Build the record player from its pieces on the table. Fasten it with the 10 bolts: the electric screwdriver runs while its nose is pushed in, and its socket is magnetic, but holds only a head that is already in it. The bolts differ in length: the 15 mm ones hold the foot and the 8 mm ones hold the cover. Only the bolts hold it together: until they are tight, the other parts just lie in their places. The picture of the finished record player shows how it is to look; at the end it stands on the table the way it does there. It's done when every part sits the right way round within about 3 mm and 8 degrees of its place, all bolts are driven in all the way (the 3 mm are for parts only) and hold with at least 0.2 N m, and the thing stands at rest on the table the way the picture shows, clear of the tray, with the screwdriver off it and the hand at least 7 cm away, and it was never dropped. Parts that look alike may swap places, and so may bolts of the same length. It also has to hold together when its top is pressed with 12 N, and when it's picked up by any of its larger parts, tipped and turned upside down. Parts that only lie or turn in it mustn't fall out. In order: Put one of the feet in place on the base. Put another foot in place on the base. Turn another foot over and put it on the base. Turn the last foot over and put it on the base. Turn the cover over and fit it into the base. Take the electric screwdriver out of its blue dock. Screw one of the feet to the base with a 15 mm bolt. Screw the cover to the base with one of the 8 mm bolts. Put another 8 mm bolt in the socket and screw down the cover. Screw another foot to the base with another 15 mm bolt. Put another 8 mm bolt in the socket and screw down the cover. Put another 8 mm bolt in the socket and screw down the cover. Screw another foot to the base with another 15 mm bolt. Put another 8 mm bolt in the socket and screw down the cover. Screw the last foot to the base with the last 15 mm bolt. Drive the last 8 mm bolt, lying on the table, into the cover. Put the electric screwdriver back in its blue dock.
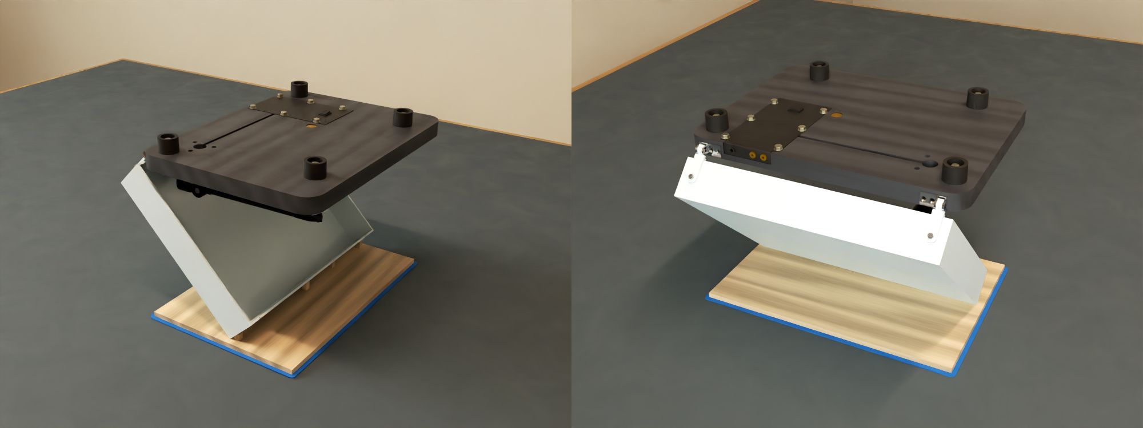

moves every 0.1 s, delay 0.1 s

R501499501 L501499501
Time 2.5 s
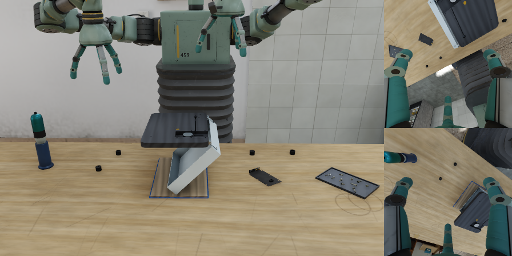C522 R429553495500600501600500496142t500418647i571541647m429541647e379513542 L525535494500600500400500504142t500582647i571459647m429459647e590491517

hold
hold
R501498501
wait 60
R501502502500499500500t500502501i498499501m502499501
R502510505500497500500t500511504i485492505m515492505
R502521508500495500500t500520505i474485506m526485506
R503532511500492500500t500529504i462478504m538478504
R503541514500489500500t500520502i474485501m526485501
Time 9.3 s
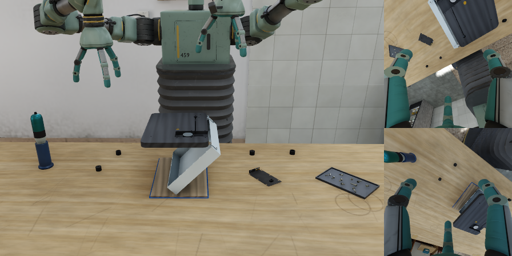C522 R430558497500600501600500500112t500433651i554531652m446531652e378517542 L525535494500600500400500504142t500582647i571459647m429459647e590491517

R504549516500487500500t500519499i475486496m525486496
R504553518500486500500t500486496i513507495m487507495
R504555518500486500500t500499495i512507495m488507495
R504555518499485500500t500487495i506503496m494503496
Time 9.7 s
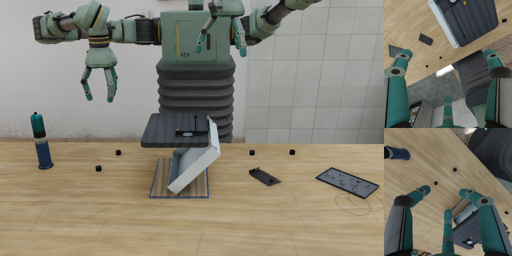C522 R431578503500600501599500517085t500441649i540523649m460523649e375527545 L525535494500600500400500504142t500582647i571459647m429459647e590491517

R504555518499485500500t500504497
R504555518500485500500t500510499i489494499m511494499
R504553517500486500500t500514500i490494500m510494500
R504550514500487500500t500512500i490494500m510494500
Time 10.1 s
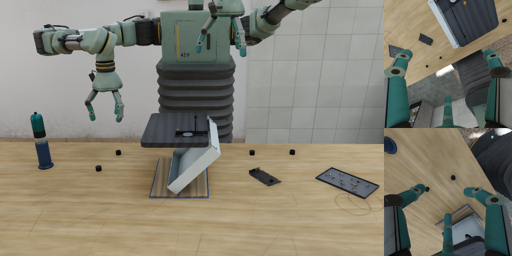C522 R432595508500600501595500532072t500448647i535520646m465520646e373537548 L525535494500600500400500504142t500582647i571459647m429459647e590491517

R504544511499489500500t500512500i491495500m509495500
R503538509500491500500t500512500i496498500m504498500
R503534507t500512500i496498500m504498500
R502530505500497500500t500513500i496498500m504498500
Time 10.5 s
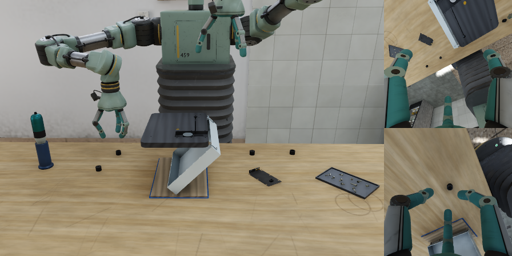C522 R433612512500600501589500545046t500465647i525515646m475515646e373545549 L525535494500600500400500504142t500582647i571459647m429459647e590491517

R501526503t500503499i495497499m505497499
R500519501499499500500t500510496i484491494m516491494
Rt500518492i474485486m526485486
R501503500t500521491i474485484m526485484
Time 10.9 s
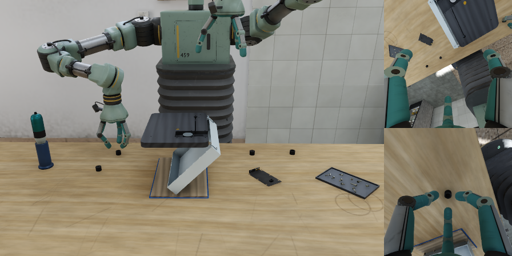C522 R433620512500600501589500546025t500474645i516509644m484509644e374549549 L525535494500600500400500504142t500582647i571459647m429459647e590491517

R501499501t500513495i487492492m513492492
Rt500488507i516511509m484511509
Rm484512509
hold
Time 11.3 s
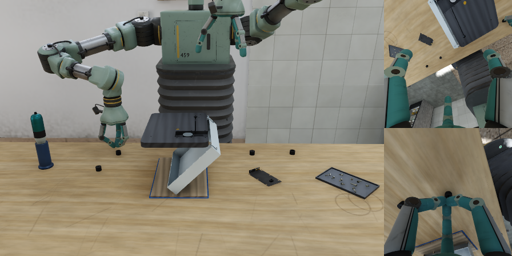C522 R433620512500600500589500546011t500483644i510505642m490505642e374549549 L525535494500600500400500505142t500582647i571459647m429459647e590491517

Rt500496501
hold
Ri501501500
hold
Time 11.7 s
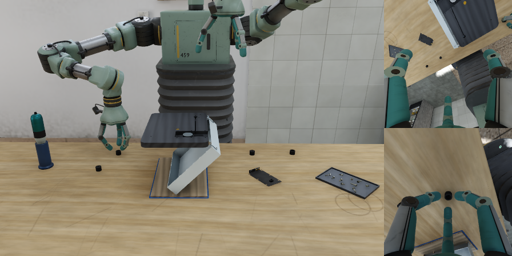C522 R433620512500600500589500546033t500475647i521512647m479512647e374549549 L525535494500600500400500504142t500582647i571459647m429459647e590491517

R501500501
R501504501
R502509501
R502511501
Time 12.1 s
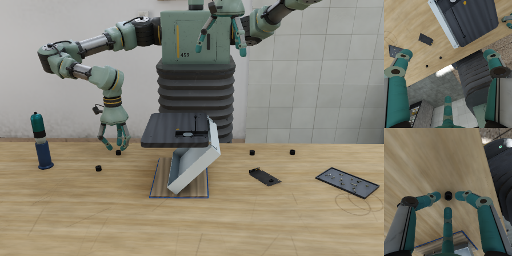C522 R433621512500600500589500546034t500475646i522512647m479512647e374550549 L525535494500600500400500504142t500582647i571459647m429459647e590491517

R502510501
R501509501
R500508501t500503500i497498500m503499500
Rt500503499i495497498m505498498
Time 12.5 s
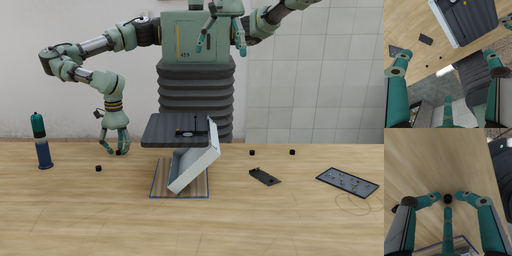C522 R433625512500600500589500546034t500475646i522512647m479512647e375552549 L525535494500600500400500504142t500582647i571459647m429459647e590491517

Rt500507498i491495496m509495496
Rt500509496i486493494m513492494
Rt500505498i493496497m507496497
R501499501t500505498i493496497m507496497
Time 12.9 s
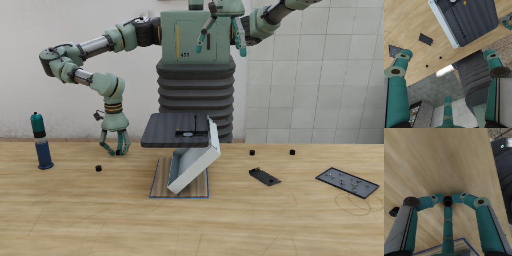C522 R433626512500600500589500546015t500483644i513507643m487507643e375552550 L525535494500600500400500505142t500582647i571459647m429459647e590491517

Rt500505498i493496497m507497497e502497496
Rt500506498m507496497
hold
Ri493496497m507496497
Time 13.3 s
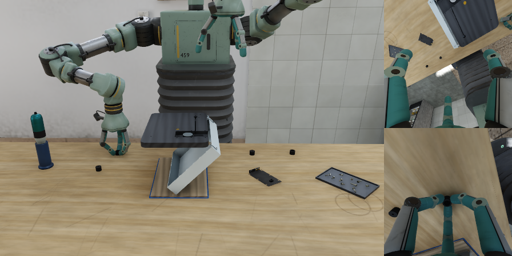C522 R433626512500600500589500546014t500483644i512507643m488507643e375551549 L525535494500600500400500504142t500582647i571459647m429459647e590491517

R501498500
R501497500
R501494500
R500489501
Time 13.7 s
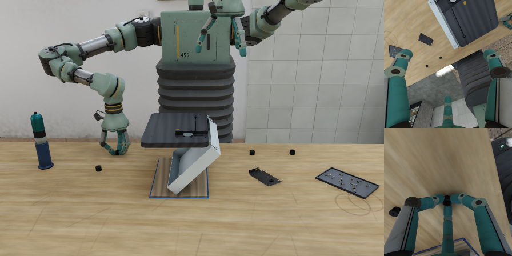C522 R433626512500600500589500546014t500483644i512507644m488507644e375551549 L525535494500600500400500504142t500582647i571459647m429459647e590491517

R500484501i492496496
R500481501
R501481501
hold
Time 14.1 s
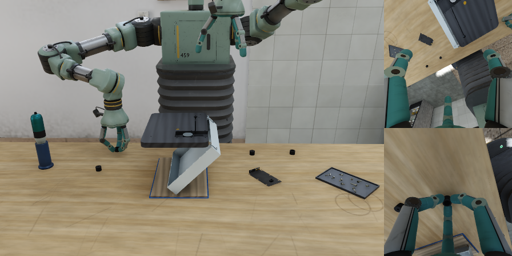C522 R433621512500600500589500546014t500483644i512507644m488507644e374548549 L525535494500600500400500504142t500582647i571459647m429459647e590491517

R501493501i493496496
hold
hold
hold
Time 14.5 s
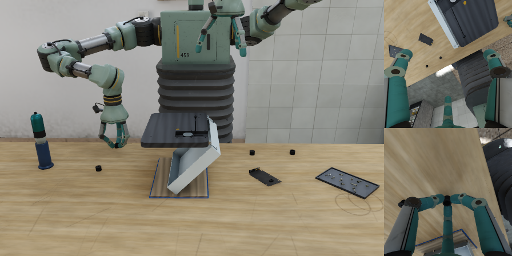C522 R433619512500600500589500546014t500483644i512507644m488507644e374548549 L525535494500600500400500504142t500582647i571459647m429459647e590491517

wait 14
Lt500499500i499501500m501500500
R501492500 L505503502t500497501i496502502m504502502
R502483498 L511510504t500490503i487507504m513507504
R506471492500501500500 L519520506t500482505i477513506m523514506
R512462484500503500500 L528530508t500472505i464521504m536521504
